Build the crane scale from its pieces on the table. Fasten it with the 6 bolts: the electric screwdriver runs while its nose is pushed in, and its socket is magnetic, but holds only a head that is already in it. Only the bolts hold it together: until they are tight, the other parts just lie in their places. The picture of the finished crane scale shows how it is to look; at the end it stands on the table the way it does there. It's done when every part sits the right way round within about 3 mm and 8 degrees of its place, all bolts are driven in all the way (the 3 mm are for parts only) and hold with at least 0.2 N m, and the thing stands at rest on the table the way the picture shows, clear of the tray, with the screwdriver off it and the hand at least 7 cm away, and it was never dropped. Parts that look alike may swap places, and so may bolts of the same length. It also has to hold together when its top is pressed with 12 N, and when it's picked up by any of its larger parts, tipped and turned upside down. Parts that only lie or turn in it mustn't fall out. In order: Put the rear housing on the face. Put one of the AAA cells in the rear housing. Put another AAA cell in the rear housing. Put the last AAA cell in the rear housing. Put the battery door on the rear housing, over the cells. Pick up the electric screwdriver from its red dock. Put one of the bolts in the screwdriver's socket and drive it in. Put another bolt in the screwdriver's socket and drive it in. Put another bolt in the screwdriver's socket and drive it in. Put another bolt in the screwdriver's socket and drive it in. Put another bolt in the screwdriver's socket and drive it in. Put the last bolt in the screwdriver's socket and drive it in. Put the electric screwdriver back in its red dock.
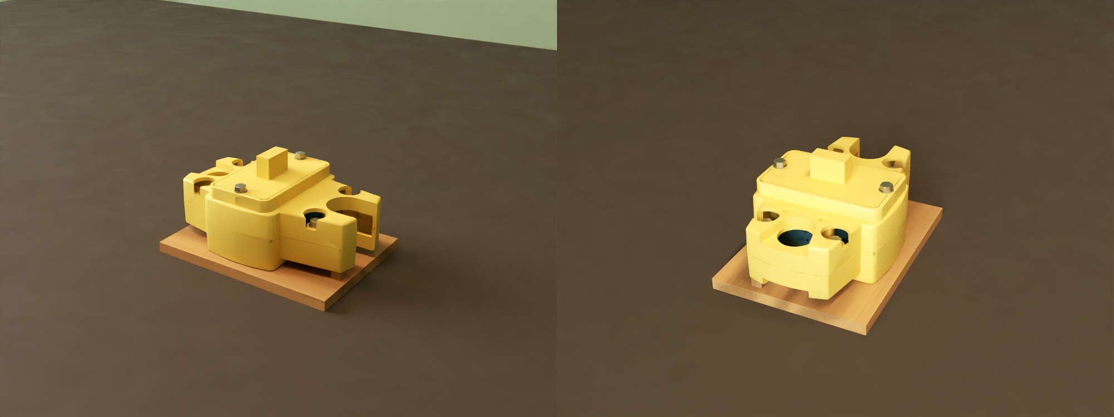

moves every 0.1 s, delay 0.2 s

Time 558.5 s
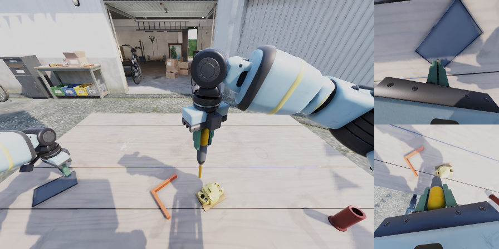C535 R508568319501600500588499548031e578530297 L361630340498600494403500526002e374554270

R490509495 L552489484481477501500
R497504498 L555492485481477499500
L555494485481477497500
L555495485482477496500
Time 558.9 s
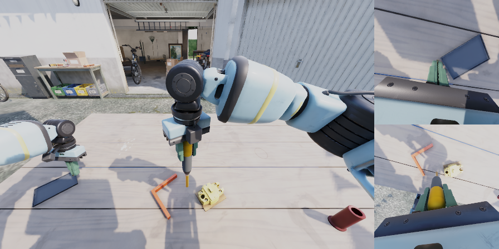C535 R499573315500600500587499548031e573532298 L382624334502595469400500494002e381553277

L556496486483478495500e515507512
R500499500 L557496487483478493500
L556497488484478492500
L556498488485478490500
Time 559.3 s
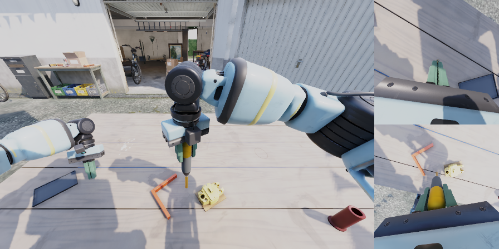C535 R499573315500600500588499548031e573532298 L406621328521583449408500461002e387556282

L557498488486478489500e499512498
L557499490487478488500
L557499491488479488500
L557500491490479487500
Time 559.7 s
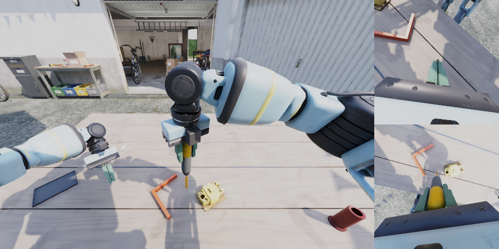C535 R499573315500600500588500548031e573532298 L431620323550566444425500434002e387562281

L556500492491479487500
L556500493492480486500e493528485
L556501494493481486500e496537483
Re500497499 L555502494494481486500e499538482
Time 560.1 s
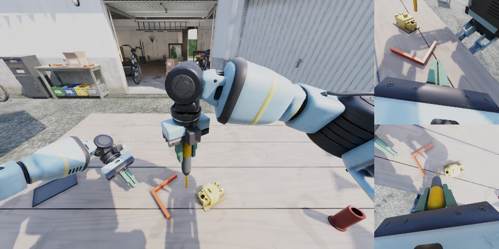C535 R499573315500600500588500548031e573532298 L456620319576546454448500414002e385571277

L554501495496481487500e502537482
L553502495497483488500e508538483
L551504495498486489500
L546503496499488491500
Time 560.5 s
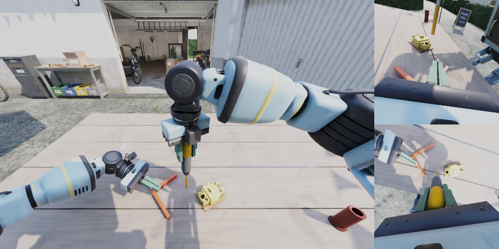C535 R499573315500600500587500548031e573531298 L479620316593527474473500404002e386587269

L538502497499491494500
L527503497
L515502498500498499500
L507502499
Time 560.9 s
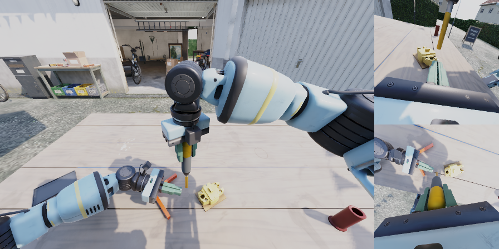C535 R499573315500600500588500548031e573531298 L498621314598516487487500401002e392596268

hold
hold
hold
hold
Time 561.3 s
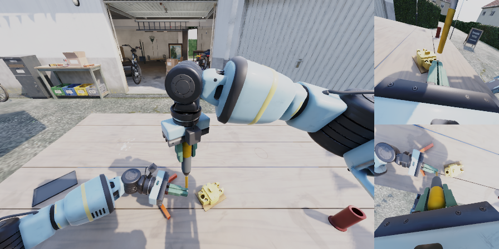C535 R499573315500600500588500548031e573531298 L501622314598515488488500401002e393596268

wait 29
R500500500
R500502499
R501504499
R502505499
R502505499
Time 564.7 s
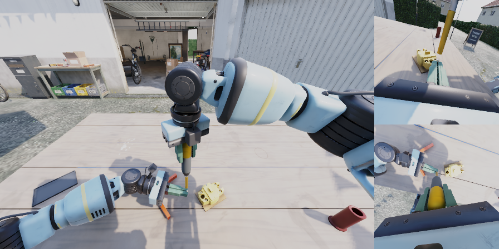C535 R500574315500600500588500548031e574532298 L501622314598515488488500401002e393596268

R501505499
R500505499
R500505499 L499499500
R500504499
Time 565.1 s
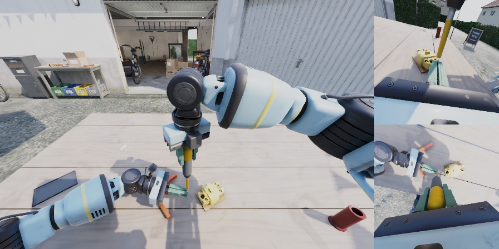C535 R500577314500600500588499548031e574534298 L501622314598515488488500401002e393596268

R500504500
R500503500
R500503500
R500504500
